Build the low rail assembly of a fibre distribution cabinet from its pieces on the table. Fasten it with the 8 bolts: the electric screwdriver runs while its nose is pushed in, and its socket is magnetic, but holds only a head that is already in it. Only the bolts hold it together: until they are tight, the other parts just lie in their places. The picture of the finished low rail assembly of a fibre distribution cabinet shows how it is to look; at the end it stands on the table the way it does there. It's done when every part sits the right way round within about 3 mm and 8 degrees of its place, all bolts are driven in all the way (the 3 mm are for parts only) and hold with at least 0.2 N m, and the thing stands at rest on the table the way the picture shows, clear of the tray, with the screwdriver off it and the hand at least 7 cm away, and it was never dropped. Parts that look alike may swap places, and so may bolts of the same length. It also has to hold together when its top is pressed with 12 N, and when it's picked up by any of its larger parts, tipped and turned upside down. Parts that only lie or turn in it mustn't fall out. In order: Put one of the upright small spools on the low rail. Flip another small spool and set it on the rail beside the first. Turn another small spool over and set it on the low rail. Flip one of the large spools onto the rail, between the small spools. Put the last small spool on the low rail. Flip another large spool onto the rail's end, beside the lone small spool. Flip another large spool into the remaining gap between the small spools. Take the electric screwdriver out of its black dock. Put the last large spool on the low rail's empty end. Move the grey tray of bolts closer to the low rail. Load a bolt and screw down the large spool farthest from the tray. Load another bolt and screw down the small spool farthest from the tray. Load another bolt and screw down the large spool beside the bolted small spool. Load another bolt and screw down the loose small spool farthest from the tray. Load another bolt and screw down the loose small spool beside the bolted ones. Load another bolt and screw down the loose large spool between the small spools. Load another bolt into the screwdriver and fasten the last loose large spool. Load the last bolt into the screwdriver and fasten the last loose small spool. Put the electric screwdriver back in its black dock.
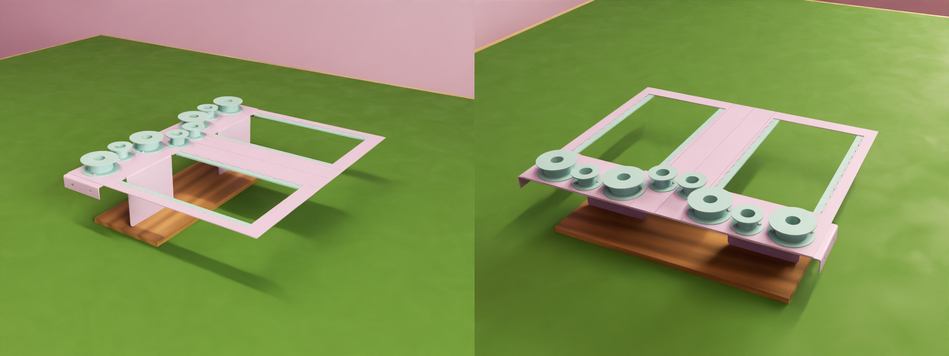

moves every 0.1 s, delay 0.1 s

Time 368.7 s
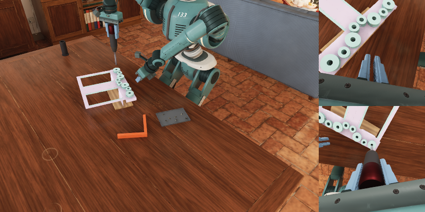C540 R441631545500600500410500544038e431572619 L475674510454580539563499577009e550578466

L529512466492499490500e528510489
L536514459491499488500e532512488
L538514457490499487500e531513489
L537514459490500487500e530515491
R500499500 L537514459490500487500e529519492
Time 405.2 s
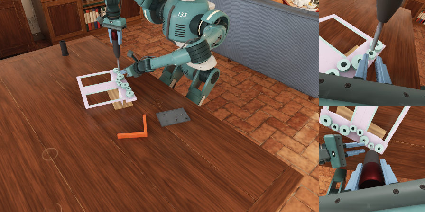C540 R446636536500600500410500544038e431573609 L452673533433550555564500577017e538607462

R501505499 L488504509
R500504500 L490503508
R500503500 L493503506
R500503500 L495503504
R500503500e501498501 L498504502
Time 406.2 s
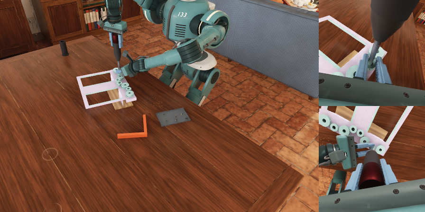C540 R447639536500600500410500544038e430574608 L446676538433549555564500577017e531609465

hold
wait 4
R500500500
R500502500
R500503500
R500504500
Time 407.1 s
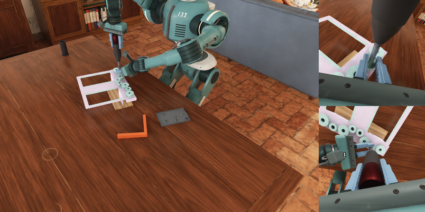C540 R447641536500600500410500544038e430574608 L446676538433549555564500577017e531609465

hold
R500503500
R500503500
R500504500
hold
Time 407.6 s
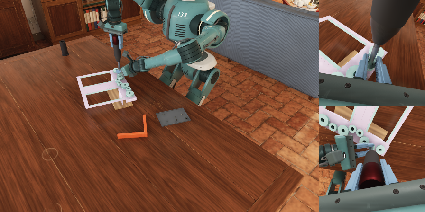C540 R447641536500600500410500544038e430574608 L446676538433549555564500577017e531609465

hold
hold
R500504500
hold
hold
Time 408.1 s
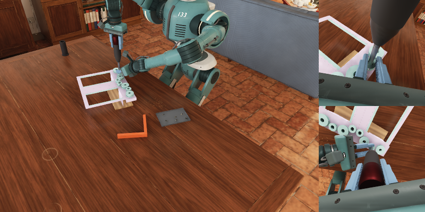C540 R447641536500600500410500544038e430574608 L446676538433549555564500577017e531609465

R500504500
hold
hold
hold
R500504500
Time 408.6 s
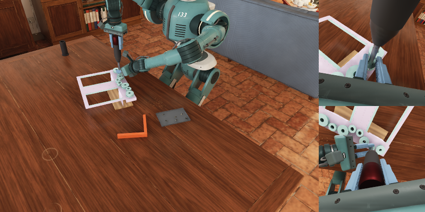C540 R447642536500600500410500544038e430575608 L446676538433549555564500577017e531609465

hold
hold
R500504500
hold
hold
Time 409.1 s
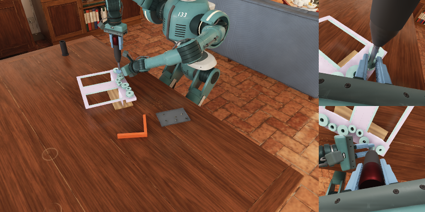C540 R447642536500600500410500544038e430575608 L446676538433549555564500577017e531609465

R500504500
hold
hold
R500504500
hold
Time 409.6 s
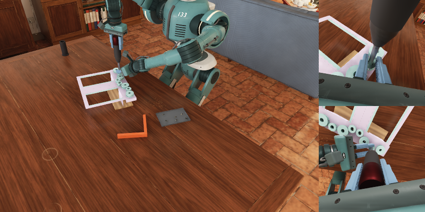C540 R447642536500600500410500544038e430575608 L446676538433549555564500577017e531609465

hold
R500504500
hold
hold
R500504500
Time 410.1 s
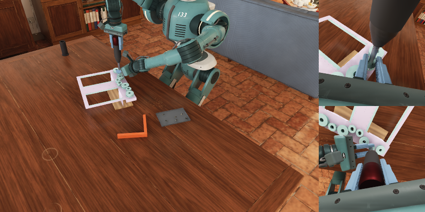C540 R447642536500600500410500544038e430575608 L446676538433549555564500577017e531609465

hold
hold
R500504500
hold
hold
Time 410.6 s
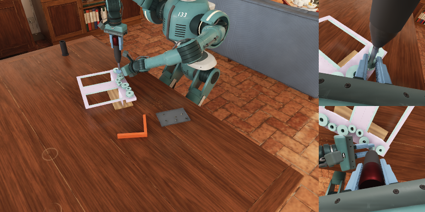C540 R447642536500600500410499544038e430575608 L446676538433549555564500577017e531609465

R499504500
hold
hold
R500504500
hold
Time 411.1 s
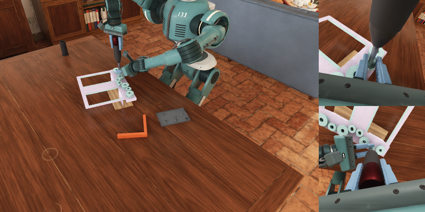C540 R446642536500600500410500544038e430575608 L446676538433549555564500577017e531609465

hold
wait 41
R500502500
R500499500
R500496500
R500493500
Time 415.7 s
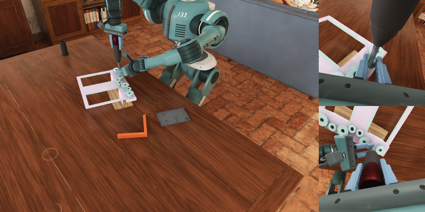C540 R447642536500600500410500544038e430575608 L446676538433549555564500577017e531609465

R500488500
R500482500 L501501499
R500479500 L502499498
R500478499499500500500 L505496496
R500482499 L513494490
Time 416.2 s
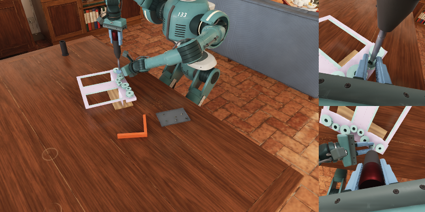C540 R446634536500600500410500544038e431573609 L446676537433550555564500577017e531609465

R500488500 L522493482499500498500
L527493472498498493500
R500497500 L531493466498496488492
L534495461497494484500
L535497459496493482500
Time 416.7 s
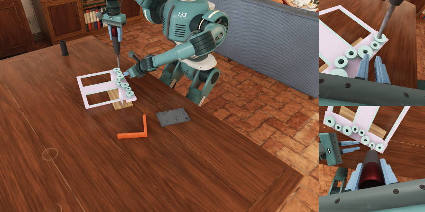C540 R446630536500600500410500544038e432571609 L461672522439561550559493580009e545593462

L530499464496494483500
L525502471497495486500
L522504474497495488500e513484504
L526507471496494487500e521495497
L531511465494493484500e526503492
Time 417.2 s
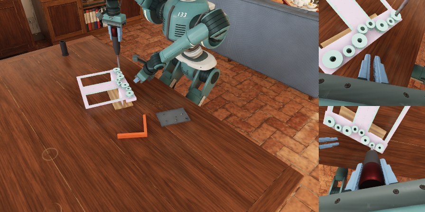C540 R446631536500600500410500544038e432572609 L473673507450576541549485586009e551580465

L534514461493491483500e528508491
L536516458493490483500e527510492
L538517457493490483500e525511493
L538517456492490483500e523512494
L538517456491489483500e520513495
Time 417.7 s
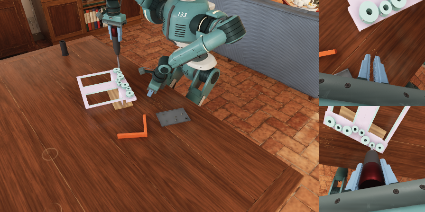C540 R446630536500600500410500544038e432571609 L492680485470592525529484594009e566584460

L538516455491489483500
L538515455490489484500
L538514456490489485500e516517495
L531515464492491488500e514521495
L518517478495494492500e506519495
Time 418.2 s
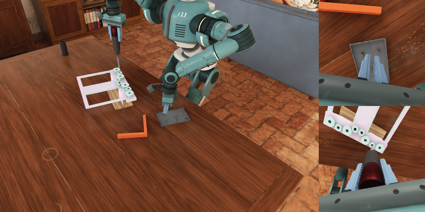C540 R446630536500600500410500544038e432571609 L511688462494600505506495600009e576591458

R500499500 L507514491497498496500
L502506497
hold
hold
hold
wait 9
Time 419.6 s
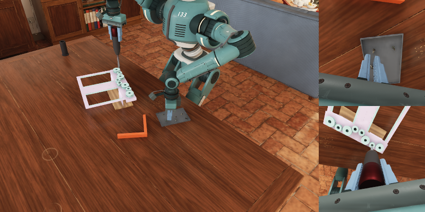C540 R446631536500600500410500544038e432571609 L514693458499600501503499600009e577596456

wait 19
L500502500500499500500e501505499
L499506501
L499510501e499510498
L499511501
L500510501e500510498
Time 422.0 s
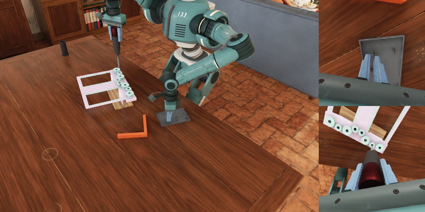C540 R446631536500600500410500544038e432571609 L513696458500600501502499600009e577599456

L500506501
L500503500e503508499
L500502500
hold
Le502504500
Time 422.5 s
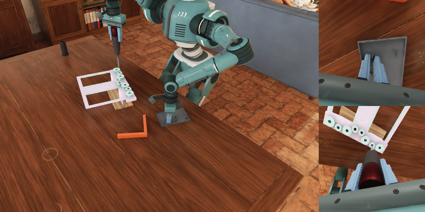C540 R446631536500600500410500544038e432571609 L513698458499600501502499600009e578603455

L501501500500499500491
hold
L500501501e501504500
hold
hold
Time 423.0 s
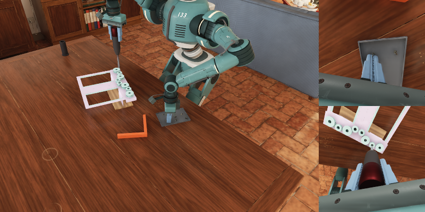C540 R446631536500600500410500544038e432572609 L513698459499600501501499600001e579604455

hold
hold
hold
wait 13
R501498499 L500500500
R506497494e503494493 L500495500e505503500
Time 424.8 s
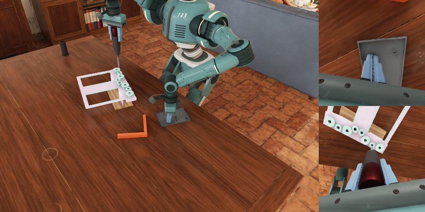C540 R446631536500600500410500544038e432572609 L513698459499600501501499600002e579605455

R513495488 L500487500501501500500e510505500
R523492478 L497481504503503504500e516506502
R532489469 L492480511506505508500e519507503
R536487464 L484482519510508514500
R535484463 L479486526513512520500
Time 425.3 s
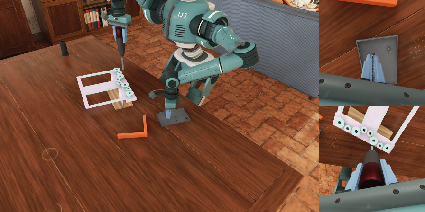C540 R455628527500600500410500544038e436569599 L512691461494600506506495600002e585607456

R532487465 L477488529514513523500
R530488468 L477487530514513524500
R526491473 L478487529513512525500
R520493479e519497479 L478487528512511527500
R513496486 L478486529511511527500
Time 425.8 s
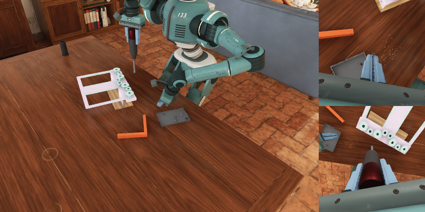C540 R472622509500600500410500544038e448567580 L501684475461586533533479592002e594613458

R508497492 L479485529510510527500
R503499496 L479486528509509528500
R501501499 L479486527508508529500
R500502500 L479486526508506529500
L479486525507505527500
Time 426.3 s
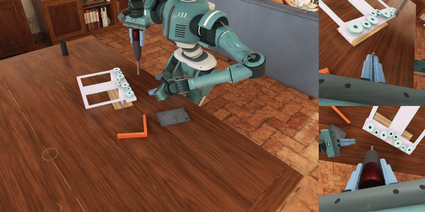C540 R476622505500600500410500544038e452567576 L489676492432547557559489580002e596624459

R500501500 L479489524505503521500
R500501500 L479493522503502513500
R500501500 L483497517501501507500
R500501500 L488499511
L493499506
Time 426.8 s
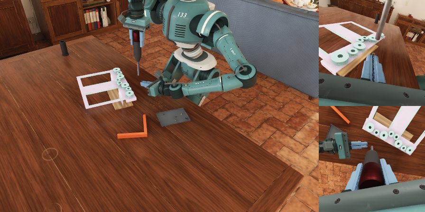C540 R476623505500600500410500544038e452567576 L480672502425523562564500577002e591633459

hold
hold
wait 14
R501499500
R501501499
R503504497
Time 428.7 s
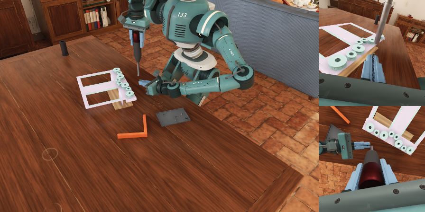C540 R476623504500600500410500544038e452567576 L478672503425523562564500577002e589634459

R504507497
R504507497
R503507499
R502505499500498500500 L500499500
R501503500500494500500
